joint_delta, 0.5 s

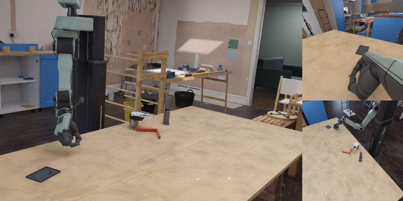R joints -52 21 102 6 -80 48, 424 555 49, -29 49 -82, 94 33 -13, 0, tips 22 47 129, 25 65 131, 8 54 76, -13 52 68. Torso joints 505. Base. Camera 1357 1699 615, -77 -60 -22, -63 78 7

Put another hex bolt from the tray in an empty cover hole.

R494420609663469446500t501505497i501494497m500500500r500500500 B500500500
